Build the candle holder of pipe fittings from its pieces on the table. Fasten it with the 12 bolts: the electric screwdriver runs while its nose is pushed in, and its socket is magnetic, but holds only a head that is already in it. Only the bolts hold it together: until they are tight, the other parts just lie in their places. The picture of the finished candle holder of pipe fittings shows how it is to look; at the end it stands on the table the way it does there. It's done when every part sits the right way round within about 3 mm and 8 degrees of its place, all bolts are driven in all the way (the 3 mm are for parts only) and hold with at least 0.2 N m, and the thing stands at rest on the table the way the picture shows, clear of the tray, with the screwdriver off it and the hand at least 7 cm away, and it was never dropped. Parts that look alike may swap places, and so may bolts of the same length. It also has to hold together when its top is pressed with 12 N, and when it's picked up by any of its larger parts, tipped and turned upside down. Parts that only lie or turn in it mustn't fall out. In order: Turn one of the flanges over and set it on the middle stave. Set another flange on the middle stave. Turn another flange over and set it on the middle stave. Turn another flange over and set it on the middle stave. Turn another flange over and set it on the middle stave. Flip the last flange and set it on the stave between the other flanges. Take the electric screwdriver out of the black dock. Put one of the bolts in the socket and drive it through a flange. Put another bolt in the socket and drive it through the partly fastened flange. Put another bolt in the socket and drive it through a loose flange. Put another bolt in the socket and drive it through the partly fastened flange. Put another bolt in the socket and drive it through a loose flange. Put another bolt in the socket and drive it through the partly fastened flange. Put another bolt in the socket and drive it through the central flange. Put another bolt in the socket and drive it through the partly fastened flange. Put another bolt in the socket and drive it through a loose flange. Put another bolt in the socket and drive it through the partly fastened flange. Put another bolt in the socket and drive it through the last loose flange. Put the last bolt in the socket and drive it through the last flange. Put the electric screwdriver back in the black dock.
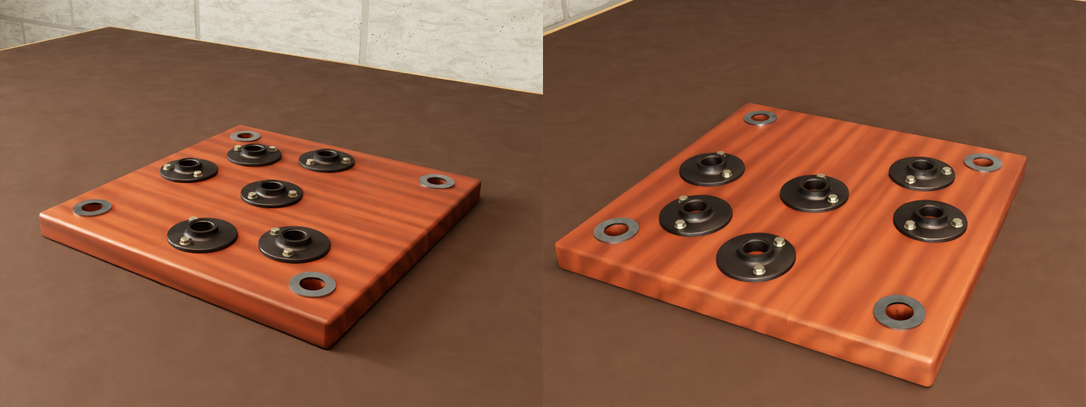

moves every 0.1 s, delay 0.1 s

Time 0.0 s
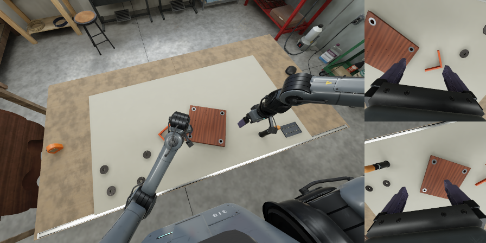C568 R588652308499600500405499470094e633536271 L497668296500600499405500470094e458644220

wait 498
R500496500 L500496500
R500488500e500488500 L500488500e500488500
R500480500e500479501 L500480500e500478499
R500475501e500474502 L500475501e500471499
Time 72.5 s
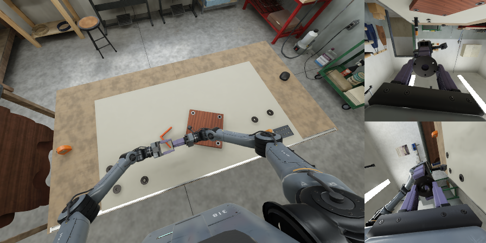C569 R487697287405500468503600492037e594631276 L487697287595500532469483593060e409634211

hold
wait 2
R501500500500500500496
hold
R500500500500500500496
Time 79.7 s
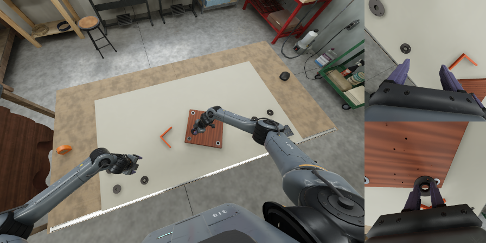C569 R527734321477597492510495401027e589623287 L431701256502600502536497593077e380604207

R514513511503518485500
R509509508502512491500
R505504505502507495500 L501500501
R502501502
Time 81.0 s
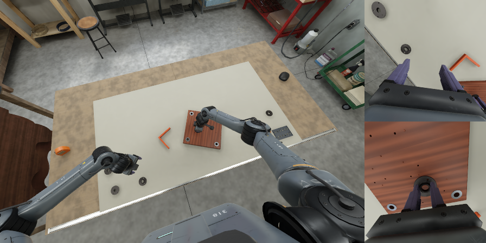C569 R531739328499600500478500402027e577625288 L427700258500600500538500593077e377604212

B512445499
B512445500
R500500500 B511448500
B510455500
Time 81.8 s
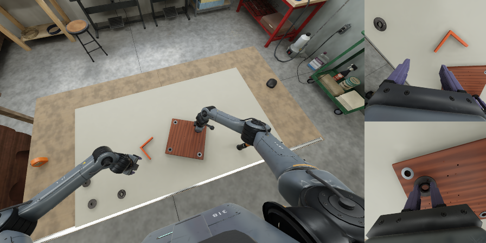C568 R533739329499600500477500403027e578625288 L429701259500600500538500592077e377604213

hold
hold
hold
hold
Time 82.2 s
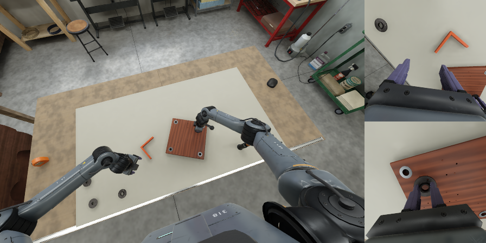C568 R533739329500600500477500403027e578625288 L428701259500600500538500592077e377604213

hold
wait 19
R500500500
R499503500
R498506500
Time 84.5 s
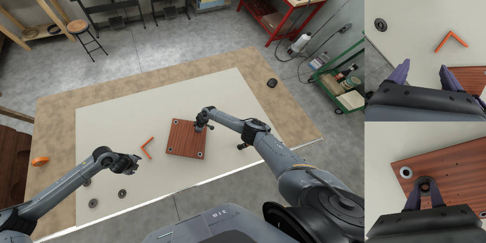C568 R533739329500600500477500403027e578625288 L428701259500600500538500592077e377604213

R497508500500500499500
R498509500
R499509501
R500509500
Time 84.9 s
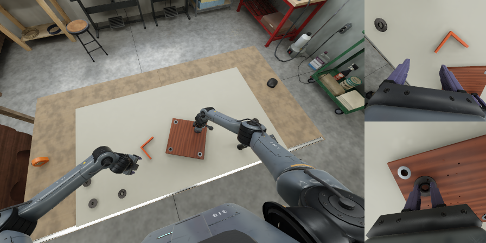C568 R532743329500600500477500403027e573626288 L428701259500600500538500592077e377604213

R500507500
R499505500
R499503501
R499502501
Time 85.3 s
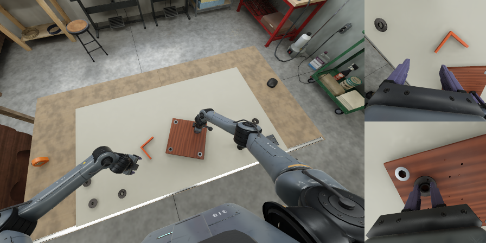C568 R532746329500600500477500403027e569627287 L428701259500600500538500592077e377604213

hold
R500500499
hold
R501501499499500500500
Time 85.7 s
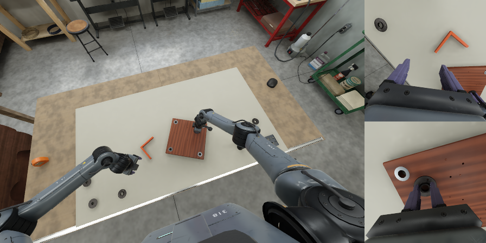C568 R532747329501600500477500403027e569627287 L428701259500600500538500592077e377604213

hold
R501500500
R501500501
R500500501
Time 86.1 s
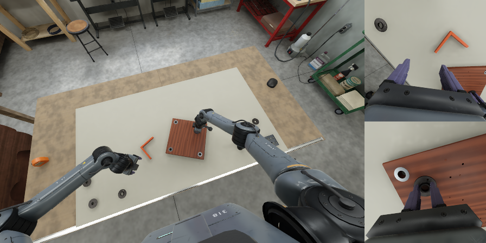C568 R532747329500600500477500403027e568627287 L428701259500600500538500592077e377604213

R499500500
hold
R499500499
R500501499
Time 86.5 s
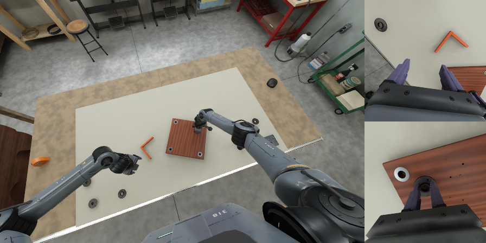C568 R532747329501600500477500403027e567627287 L428701259500600500538500592077e377604213

R501501500
R501502501
hold
R500503500
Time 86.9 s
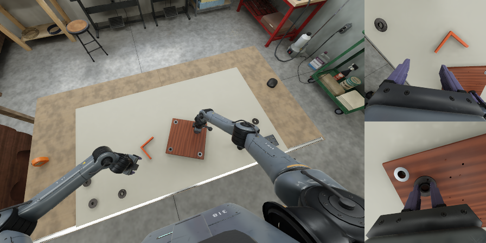C568 R532747329500600500477500403027e567627287 L428701259500600500538500592077e377604213

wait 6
R501502500
R501501500500500500517
hold
hold
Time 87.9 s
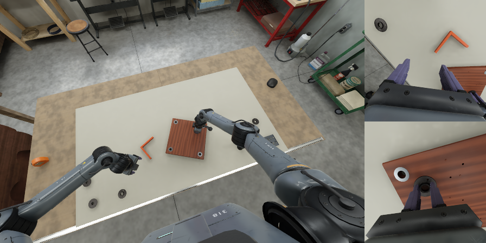C568 R532747329501600499477500403027e568627287 L428701259500600500538500592077e377604213

hold
hold
hold
hold
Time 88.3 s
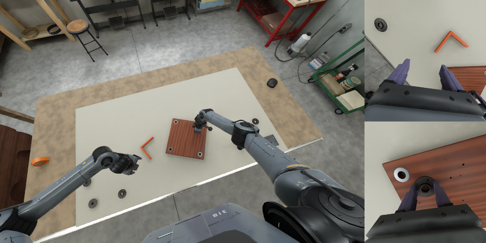C568 R532747329501600499477500403044e567627287 L428701259500600500538500592077e377604213

R500498500
R500496500
R500492501
R499487500
R499482500
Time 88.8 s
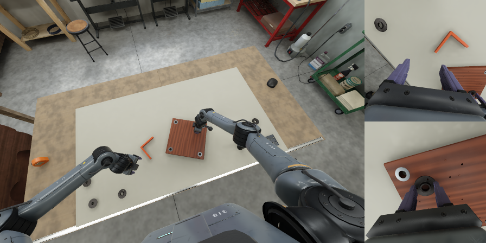C568 R532746329501600499477500403044e570627288 L428701259500600500538500592077e377604213

R500481501
R499484501
R499488500500500500500
R499494500
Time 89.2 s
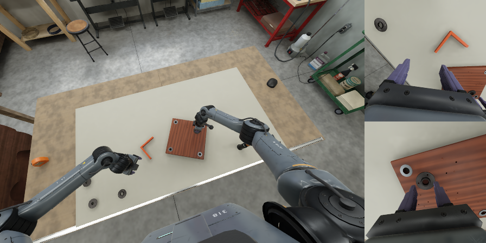C568 R532738330501600500477500403044e577625289 L428701259500600500538500592077e377604213

hold
R500500500
hold
hold
hold
